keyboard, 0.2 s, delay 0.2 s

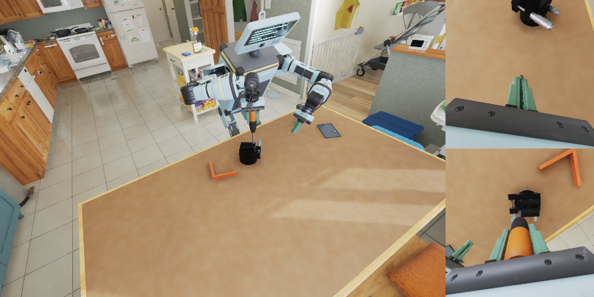R 91 605 951, 0 100 0, -100 0 2, 36. L 334 754 1035, -54 79 -29, -32 13 94, 3. Base. Camera 1617, -7 63 77, 99 11 0

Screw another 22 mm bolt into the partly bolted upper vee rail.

R> x36 L> a45 r8 s11 k1 q2 j7 x3
